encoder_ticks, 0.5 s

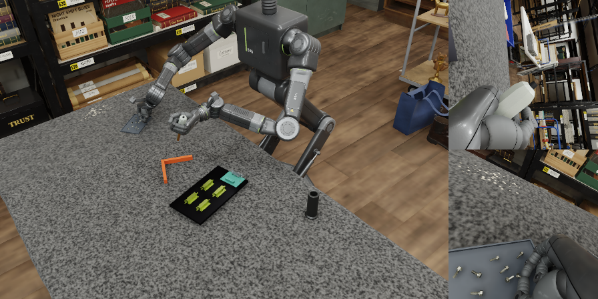R joints 47 38 -61 83 23 -103 138, 509 -352 -4, 21 -3 -98, -13 -99 0, 0, tips 18 41 104, 19 54 106, 6 44 68, -10 40 61, -21 39 55. L joints 37 21 -54 103 139 60 13, 596 64 256, 81 -51 31, -59 -70 40, 0, tips 35 -64 102, 20 -39 66, 6 -38 66, -10 -34 62, -22 -32 59. Torso joints 293. Base. Camera 1223 1295 1155, -46 -64 -61, -78 62 -5
2588,2480,1351,2988,2306,881,3613,0,18,41,104,19,54,106,6,44,68,-10,40,61,-21,39,55,2465,2287,1434,3217,3633,2731,2197,0,35,-64,102,20,-39,66,6,-38,66,-10,-34,62,-22,-32,59,293,0,0,2048

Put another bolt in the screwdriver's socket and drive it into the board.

2602,2490,1338,3003,2324,871,3618,0,19,51,99,21,45,101,6,45,63,-10,41,57,-21,40,52,2466,2287,1434,3219,3637,2733,2193,0,34,-65,102,21,-47,58,5,-47,57,-10,-42,55,-22,-42,48,293,0,0,2048
